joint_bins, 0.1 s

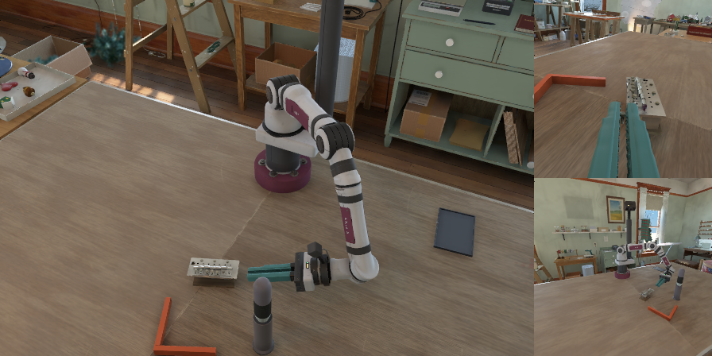R joints -46 75 73 -101 114 -67, 416 124 834, 37 -91 -19, -93 -38 -1, 6. Camera 989 458 1718, -66 -34 -67, -45 89 -1

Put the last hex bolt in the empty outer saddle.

132 125 137 128 122 135 0
